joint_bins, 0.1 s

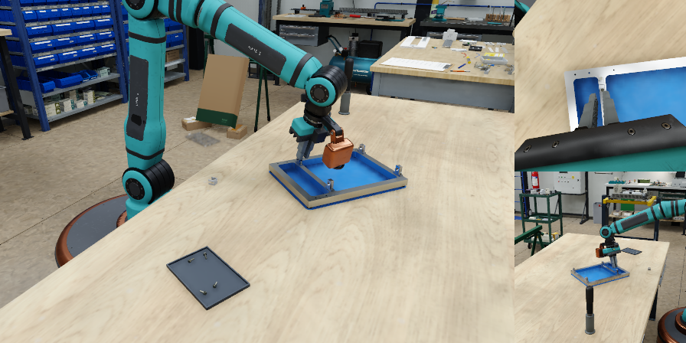R joints 6 4 111 12 82 32, 601 -14 69, -26 23 -94, 66 75 0, 11. Base. Camera 812 -1023 518, -29 85 -44, 94 33 0

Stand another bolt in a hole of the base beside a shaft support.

130 125 129 121 123 117 25 128 128 128
